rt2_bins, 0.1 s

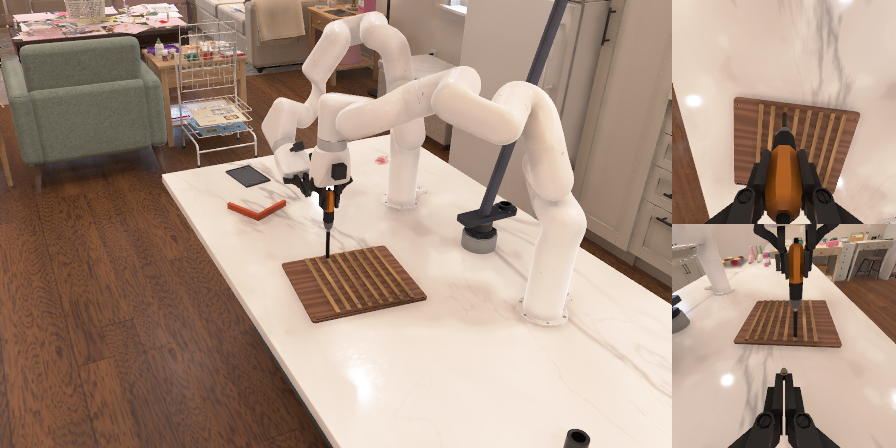R 410 -312 891, 0 91 -42, 100 -2 -6, 2. L 439 -104 958, 2 -3 -100, -100 0 -2, 27. Camera 1141 1253 1740, -41 -77 -49, -89 46 2

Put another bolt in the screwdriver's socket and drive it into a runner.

0 127 132 128 130 125 129 255 128 128 128 128 128 128 252
